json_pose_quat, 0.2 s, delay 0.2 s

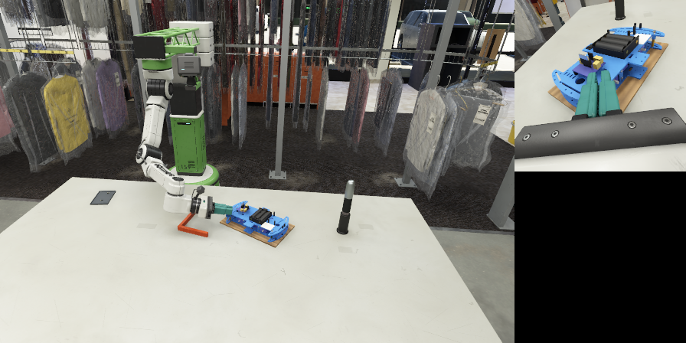R 835 425 64, -19 96 -22, 98 20 0, 6. Base. Camera 1905 609 810, -88 -6 -46, -8 100 2
{"arm": {"position": [0.835, 0.425, 0.064], "rotation": [0.481, -0.496, -0.605, -0.396], "gripper": 0.006}, "base": [0.000, 0.000, 0.000]}

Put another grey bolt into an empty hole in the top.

{"arm": {"position": [0.835, 0.422, 0.060], "rotation": [0.522, -0.468, -0.570, -0.429], "gripper": 0.000}}
